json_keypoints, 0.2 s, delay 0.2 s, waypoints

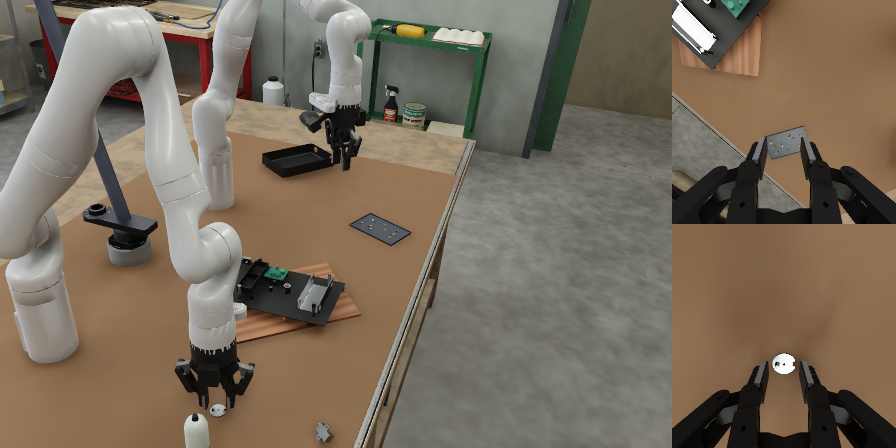R 440 -351 35, 0 0 -100, 95 31 0, 35. L 450 261 251, 0 0 -100, -77 64 0, 38. Camera 830 -972 829, -25 82 -51, 94 33 6
{"right": {"points": [439.9, -350.7, 155.5, 413.3, -359.3, 35.5, 465.9, -342.4, 35.4]}, "left": {"points": [450.0, 260.3, 371.2, 428.3, 279.3, 251.2, 472.6, 242.0, 251.2]}}

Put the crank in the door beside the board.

{"right": {"points": [439.0, -351.6, 148.8, 412.7, -360.0, 28.7, 465.5, -342.8, 28.8]}, "left": {"points": [450.1, 260.3, 371.2, 428.3, 279.3, 251.2, 472.7, 242.0, 251.3]}}
